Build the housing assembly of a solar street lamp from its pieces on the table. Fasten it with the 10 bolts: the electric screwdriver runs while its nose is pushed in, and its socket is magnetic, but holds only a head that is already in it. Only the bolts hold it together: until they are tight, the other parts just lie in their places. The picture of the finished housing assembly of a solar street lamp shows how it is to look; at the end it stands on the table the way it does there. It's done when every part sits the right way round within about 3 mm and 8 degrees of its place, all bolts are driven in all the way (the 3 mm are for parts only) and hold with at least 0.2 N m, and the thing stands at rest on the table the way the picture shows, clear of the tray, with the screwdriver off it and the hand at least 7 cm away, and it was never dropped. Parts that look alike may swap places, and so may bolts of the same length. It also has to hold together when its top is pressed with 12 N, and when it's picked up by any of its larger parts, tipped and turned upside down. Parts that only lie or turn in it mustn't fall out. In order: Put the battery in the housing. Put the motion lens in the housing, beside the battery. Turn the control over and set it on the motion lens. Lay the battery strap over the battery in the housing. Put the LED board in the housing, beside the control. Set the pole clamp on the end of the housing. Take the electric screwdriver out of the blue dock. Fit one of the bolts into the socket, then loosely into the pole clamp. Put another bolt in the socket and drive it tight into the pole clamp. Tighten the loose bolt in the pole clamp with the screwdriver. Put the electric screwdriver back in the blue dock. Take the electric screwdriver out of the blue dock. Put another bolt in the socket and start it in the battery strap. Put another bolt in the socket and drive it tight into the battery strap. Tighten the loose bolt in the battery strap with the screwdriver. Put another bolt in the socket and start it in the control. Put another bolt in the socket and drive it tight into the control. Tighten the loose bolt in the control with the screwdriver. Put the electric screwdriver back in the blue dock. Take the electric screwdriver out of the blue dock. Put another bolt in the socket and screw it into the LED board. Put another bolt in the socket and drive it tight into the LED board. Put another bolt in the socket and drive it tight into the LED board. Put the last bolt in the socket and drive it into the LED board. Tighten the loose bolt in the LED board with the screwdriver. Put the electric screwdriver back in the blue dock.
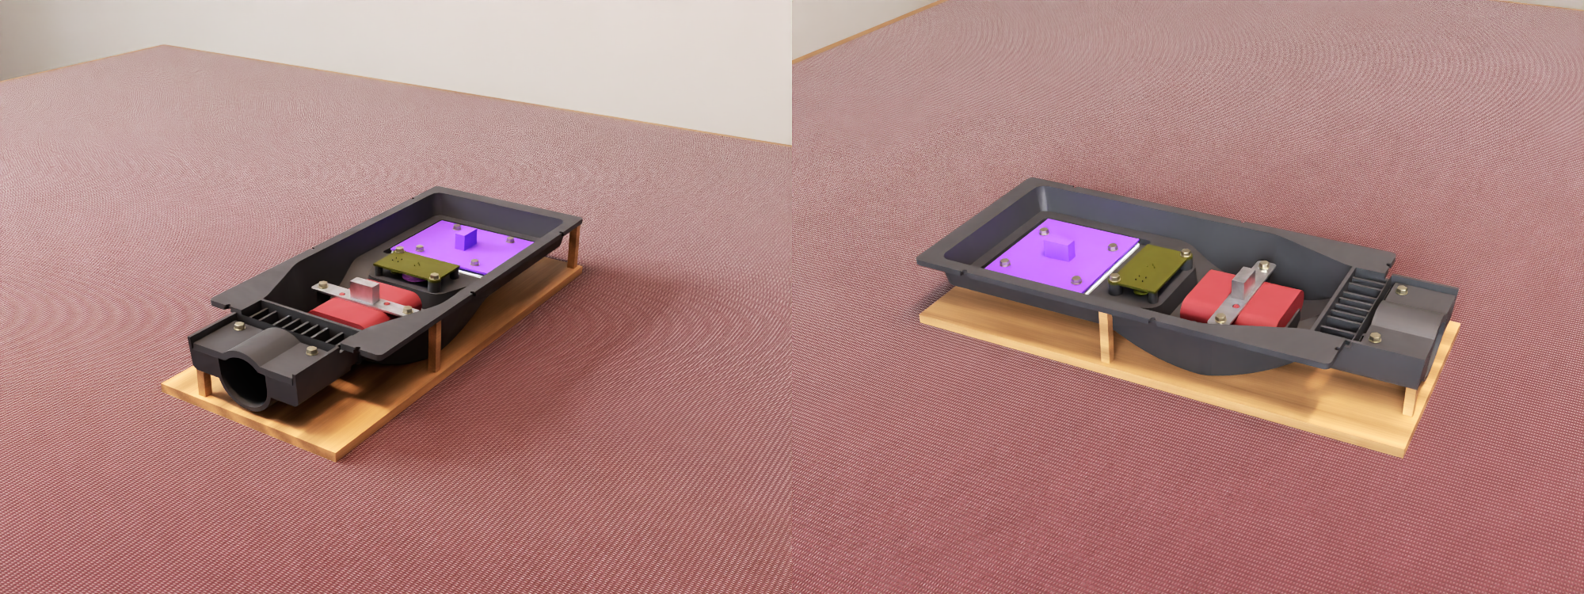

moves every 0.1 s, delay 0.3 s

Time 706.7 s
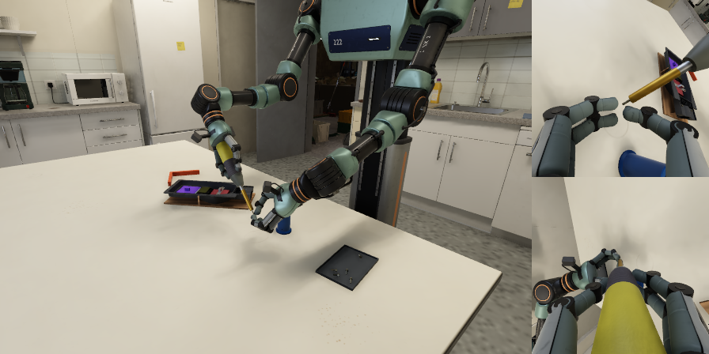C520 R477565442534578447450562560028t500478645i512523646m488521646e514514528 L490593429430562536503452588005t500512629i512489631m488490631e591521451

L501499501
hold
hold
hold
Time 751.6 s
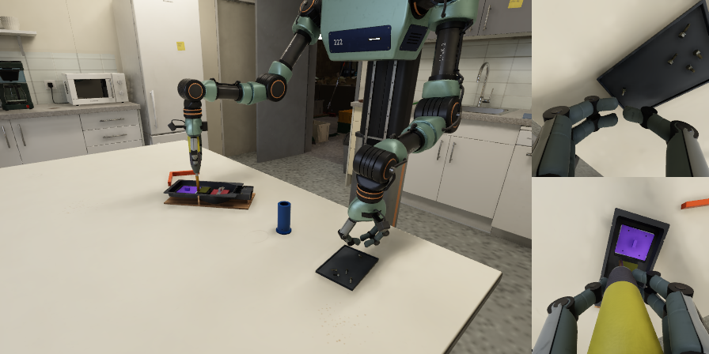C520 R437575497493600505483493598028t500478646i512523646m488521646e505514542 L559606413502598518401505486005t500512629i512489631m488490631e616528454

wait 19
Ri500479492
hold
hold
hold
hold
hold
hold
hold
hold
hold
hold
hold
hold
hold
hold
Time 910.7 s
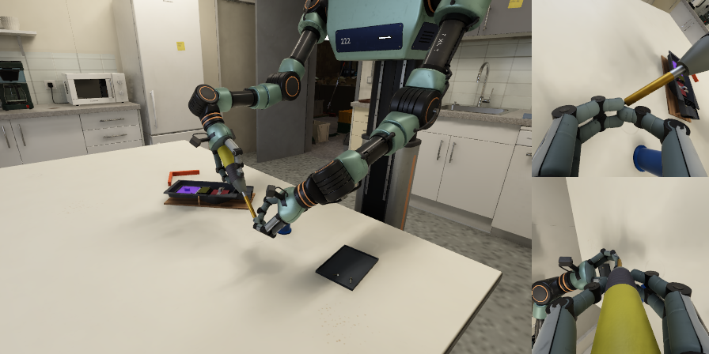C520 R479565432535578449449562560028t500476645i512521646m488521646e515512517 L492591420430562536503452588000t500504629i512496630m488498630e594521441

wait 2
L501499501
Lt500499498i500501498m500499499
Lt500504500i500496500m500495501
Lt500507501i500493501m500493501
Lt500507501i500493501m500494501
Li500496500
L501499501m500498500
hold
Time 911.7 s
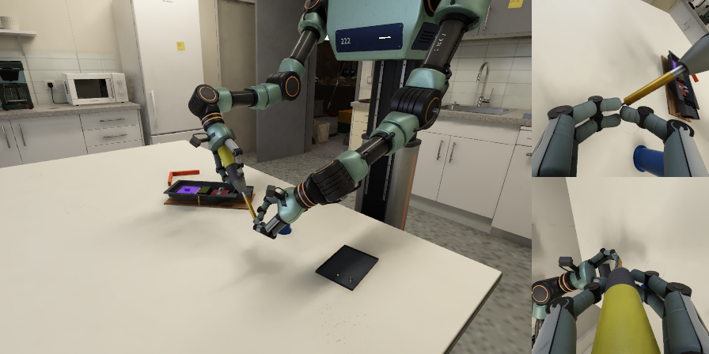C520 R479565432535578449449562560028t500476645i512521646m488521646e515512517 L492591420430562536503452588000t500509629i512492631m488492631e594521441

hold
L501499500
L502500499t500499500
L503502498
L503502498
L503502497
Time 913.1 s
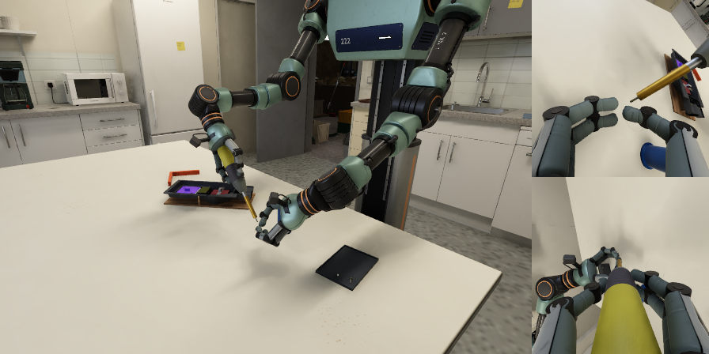C520 R479565432535578449449562560028t500476645i512521646m488521646e515512517 L493594417430562536503452588005t500511629i512489630m488490631e593520438

hold
hold
hold
hold
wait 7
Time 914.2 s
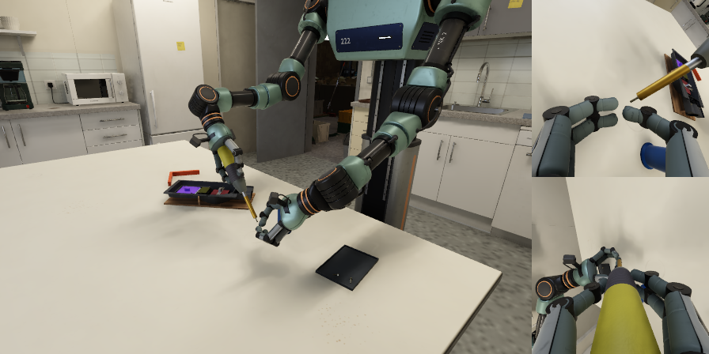C520 R479565432535578449449562560028t500476645i512521646m488521646e515512517 L493594417430562536503452588005t500511629i512489630m488490631e593520439

hold
hold
hold
hold
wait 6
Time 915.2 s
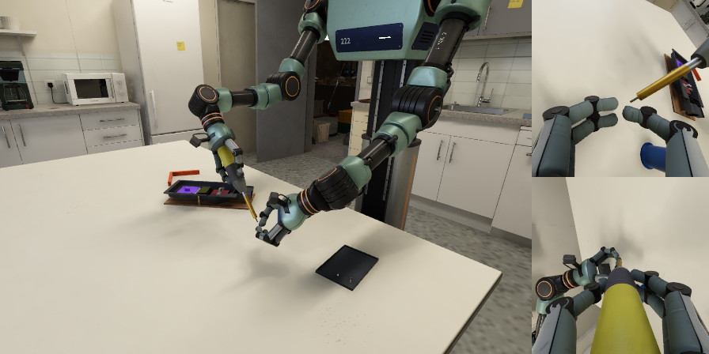C520 R479565432535578449449562560028t500476645i512521646m488521646e515512517 L493594417430562536503452588005t500511629i512489630m488490631e593520439

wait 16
Ri500479491
hold
R499498504500499501500 L503496500
R492498513501498504500 L511489497499501500500
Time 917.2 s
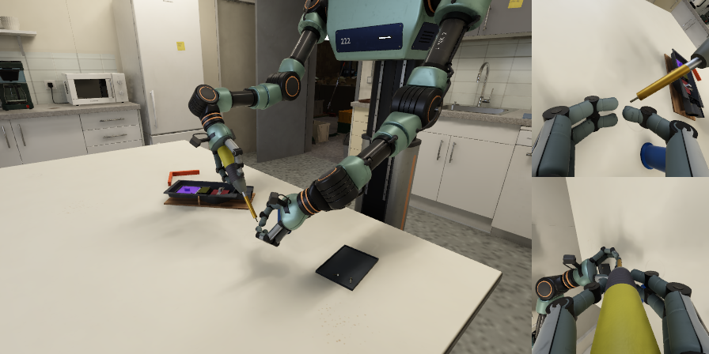C520 R479565432535578449449562560028t500476645i512521646m488521646e515512517 L493594417430562536503452588005t500511629i512489630m488490631e593520439

R483497524503497506500 L517484495497503500500t500504500i500497500m500496500
R476496534505495509500 L517488497493507501500
R472496539505494510500 L512496499488510502500m500497500
R469497542506493511500 L509501499486512502500
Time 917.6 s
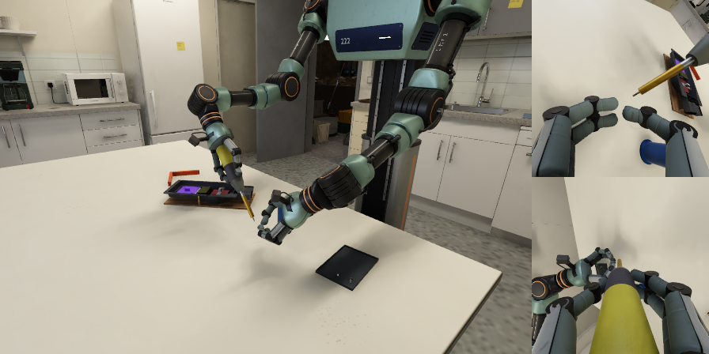C520 R476566435534580451446559560028t500476646i512521646m488521646e515513518 L496592416431562536504453588005t500511629i512489630m488490631e595521439

R468497544506493511500 L509502498485514502500
R470496543506493511500 L508502497486514502500
R470497544507493510500 L509503498486514502500
R470497543507492510500 L509502498486514501500
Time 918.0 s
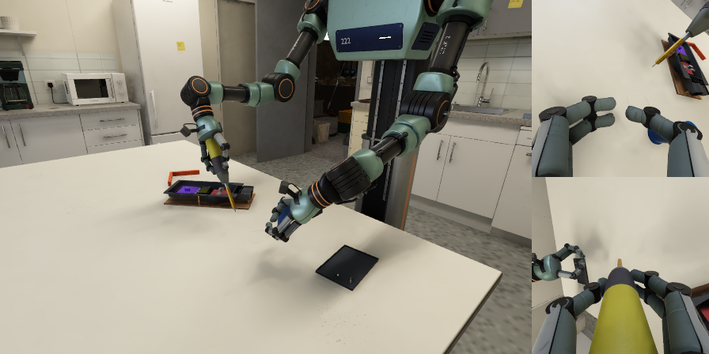C520 R464565451526588460433546559028t500476646i512521646m488521646e511513524 L501591415434566535518469593012t500515630i512486630m488486631e600523441

R469497543507492510500t500523491m500482493 L509503498486514501500
R468498544508492510500 L508502498486514501500
R467498545508492510500 L509502498486514501500
R467498545508492510500 L509502498486515501500
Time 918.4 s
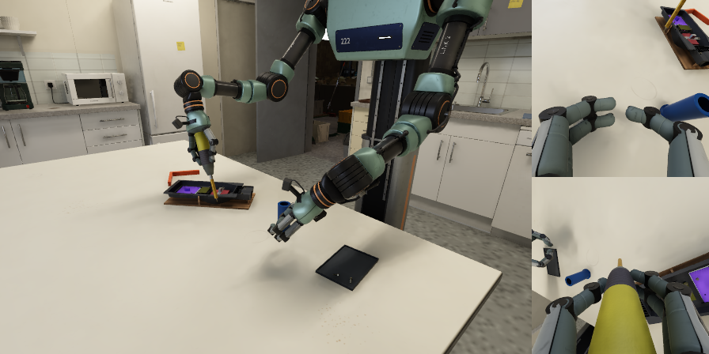C520 R453565467518593469423533555028t500476646i512521646m488521646e506513532 L504593414439571534535486592012t500515630i512486630m488486631e601524441

R468498544508492509500 L510502498486515501500
R468498545509492509500 L510502497486515501500
R469497543508492509500 L510502496487515501500
R470496541508492508500 L510502496488515501500
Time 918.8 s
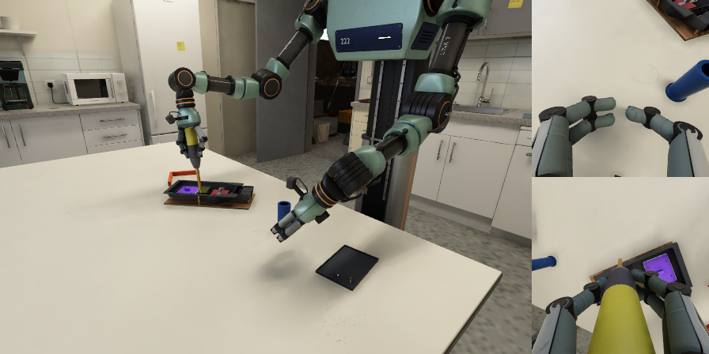C520 R438566488506598483413514547028t500476646i512521646m488521646e500511540 L508595413445577531556507583012t500515630i512486630m488486631e601524441

R473497538508493507500 L511502495488515500500
R482503527506495505500i500480492 L511501495488515500500
R492509516504497503500 L511501495487516500500
R498510506 L511501495488516500500
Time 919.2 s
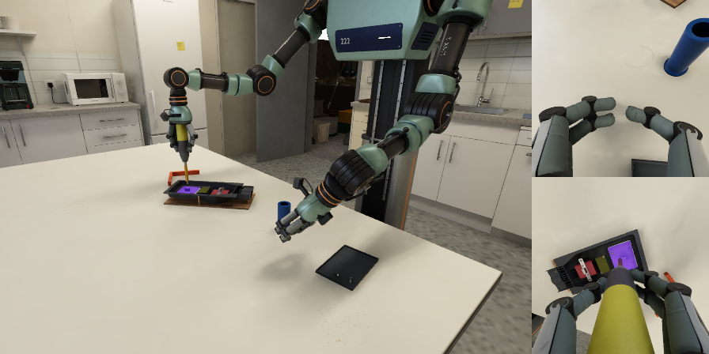C520 R424566506496600494407499538028t500476646i512521646m488521646e496508546 L512597411449582528571522566012t500515630i512486630m488486631e603524442

R501507501 L511501495488516500500
R502502499500500501500 L511501494488516499500
L511501495488516499500
R502497500 L511500495489516499500
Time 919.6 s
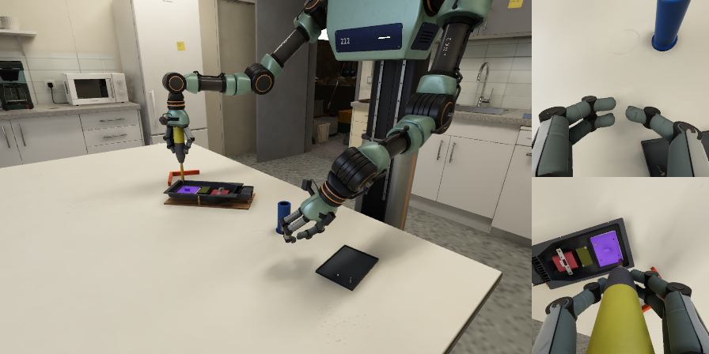C520 R420571513493600499406494534028t500476646i512521646m488521646e494507547 L517598408455586524584532544012t500515630i512486630m488486631e604525442

L511501495489516499500
L511501494489516499500
L511501494489517498500
L511500494490517498500
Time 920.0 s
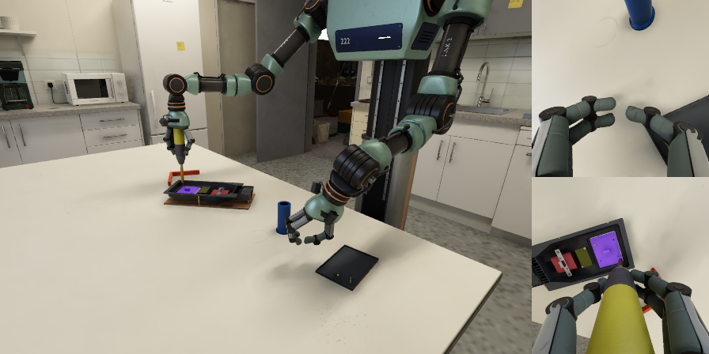C520 R420571512492600499406493534028t500476646i512521646m488521646e494507547 L521599406460589519591536521012t500515630i512486630m488486631e605525443

L511500494490517498500
L512500493490517498500
L512500493490517497500
L512499493490517497500
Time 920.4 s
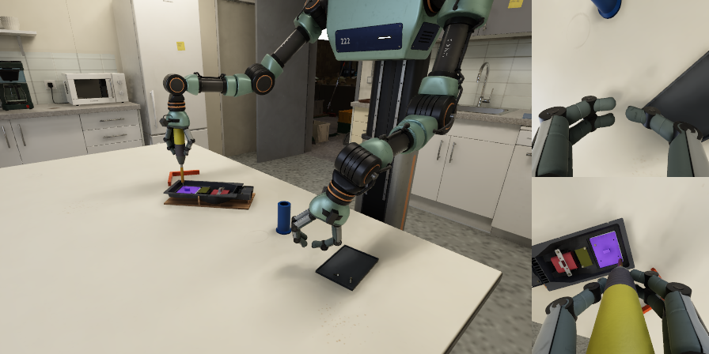C520 R420571512492600499406493534028t500476646i512521646m488521646e494507547 L525600402466593514593536490012t500515630i512486630m488486631e606526443

L512499493491517497500
L512498493491517497500
L512498492491517496500
L512498493491518496500
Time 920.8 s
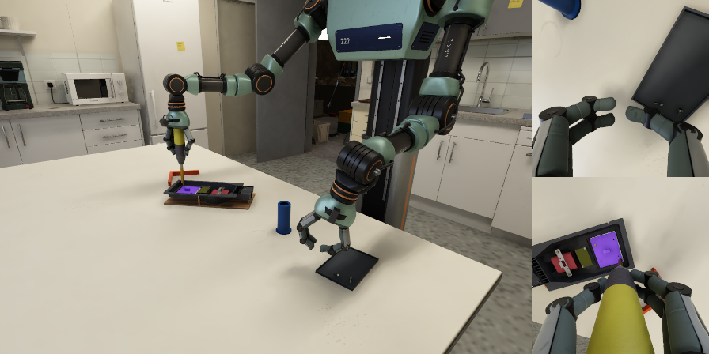C520 R420571512492600499406493534028t500476646i512521646m488521646e494507547 L530600399472596507588529463012t500515630i512486630m488486631e607526444

L512498492491518496500
L512497492492517496500
L511499492492516495500
L509505494494514496500
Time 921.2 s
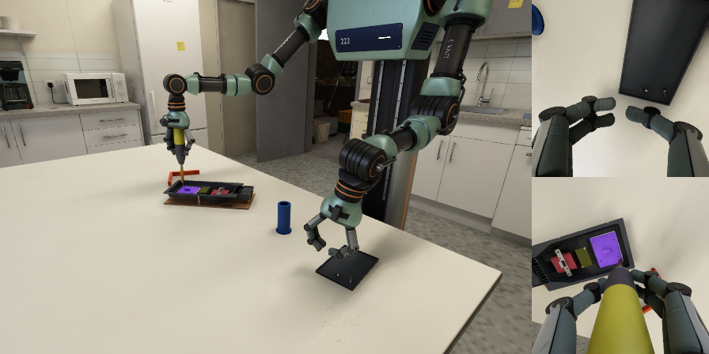C520 R420571512492600499406493534028t500476646i512521646m488521646e494507547 L535600395477597502577519439012t500515630i512486630m488486631e608526444

L507512497496510497500
L504514498498505499500
L502513499
L501507500
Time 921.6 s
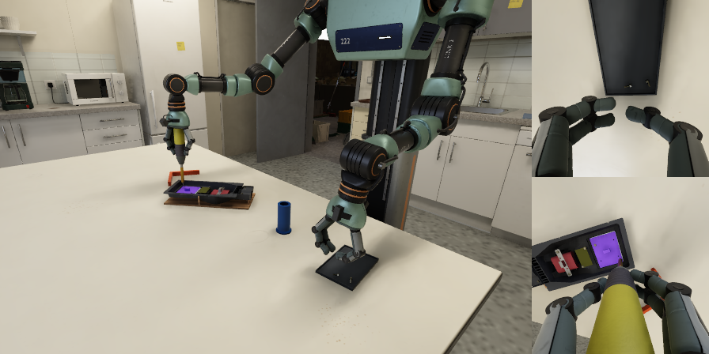C520 R420571512492600499406493534028t500476646i512521646m488521646e494507547 L538601392482598496564509424012t500515630i512486630m488486631e609526444

hold
hold
hold
hold
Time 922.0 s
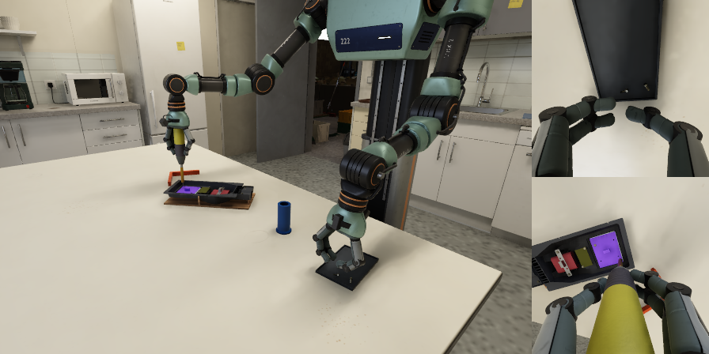C520 R420571512492600499406493534028t500476646i512521646m488521646e494507547 L539606391483598496560507421012t500515630i512486630m488486631e608526443

hold
hold
Rt500524491
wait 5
R502498500
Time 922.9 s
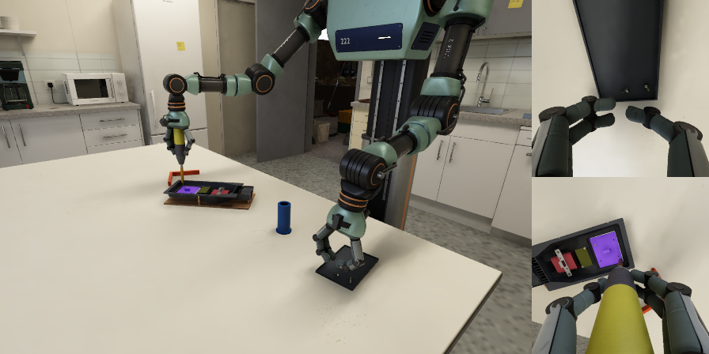C520 R420571512492600499406493534028t500476646i512521646m488521646e494507547 L539606391483598495561507421012t500515630i512486630m488486631e608526443

R503499498
R504500496
R504500495
R503500496
R502501498
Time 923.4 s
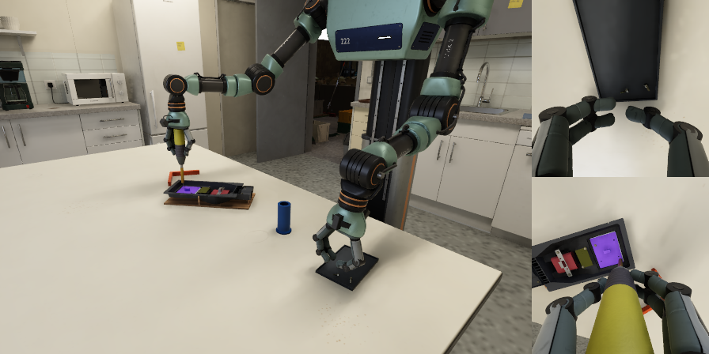C520 R420572512492600499406493534028t500476646i512521646m488521646e494507547 L539606391483598495561507421012t500515630i512486630m488486631e608526443

R502501500
hold
R502499500
R502499500
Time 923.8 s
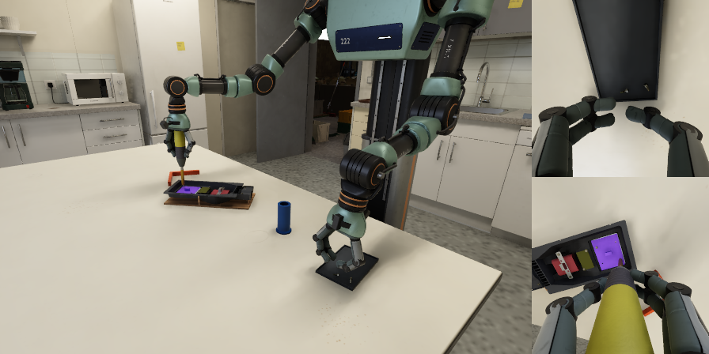C520 R421573511492600499406493534028t500475646i512521646m488521646e495507546 L539606391483598495561507421012t500515630i512486630m488486631e608526443

R502499500
R501499500
R501500500
hold
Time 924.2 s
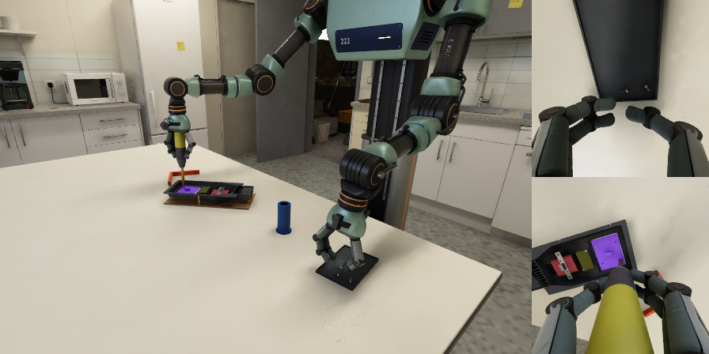C520 R421574511492600499406493534028t500476646i512521646m488521646e495507546 L539606391483598495561507421012t500515630i512486630m488486631e608526443

R501497500
hold
R501498500
hold
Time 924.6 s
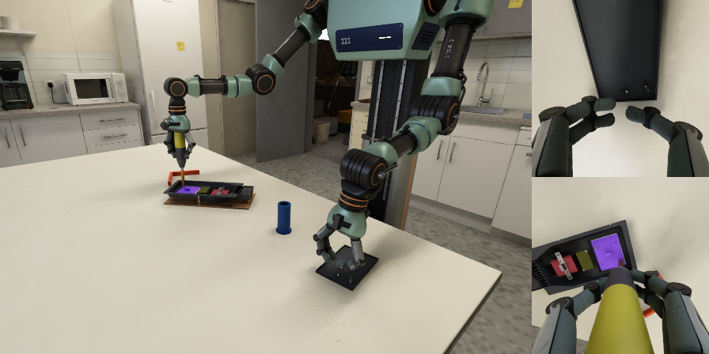C520 R421574511492600499406493534028t500475646i512520646m488521646e495507545 L539606391483598495561507421012t500515630i512486630m488486631e608526443

hold
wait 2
Ri500480493
hold
Rm500483494
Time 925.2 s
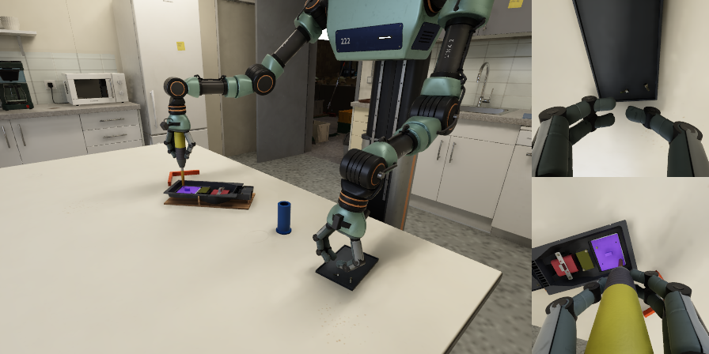C520 R421574510492600499406493534028t500475646i512521646m488521646e495507545 L539606391483598495561507421012t500515630i512486630m488486631e608526443

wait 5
Rt500524490
hold
R502497501
R502496501
R501495501
R501495500
hold
Ri500480492
hold
